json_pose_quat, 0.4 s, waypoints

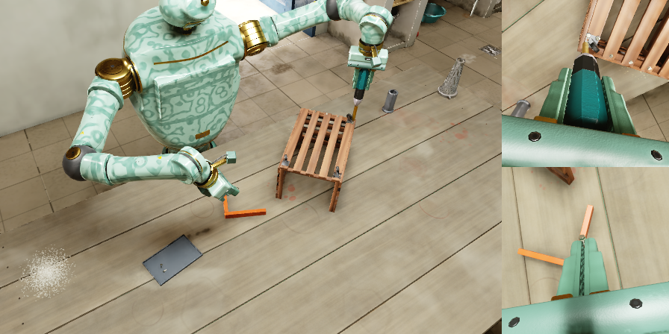R 539 -89 169, 0 59 -81, 100 0 0, 2. L 466 431 297, 1 0 -100, -71 -70 -1, 29. Base. Camera 1195 -448 1038, -59 37 -72, 53 85 1
{"right": {"position": [0.539, -0.089, 0.169], "rotation": [0.219, -0.672, -0.672, -0.222], "gripper": 0.002}, "left": {"position": [0.466, 0.431, 0.297], "rotation": [0.002, -0.923, 0.385, -0.004], "gripper": 0.029}, "base": [0.000, 0.000, 0.000]}

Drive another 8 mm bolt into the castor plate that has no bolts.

{"right": {"position": [0.540, -0.089, 0.168], "gripper": 0.000}, "left": {"position": [0.466, 0.431, 0.292], "rotation": [-0.001, -0.923, 0.385, -0.004], "gripper": 0.000}, "base": [0.000, -0.001, 0.000]}
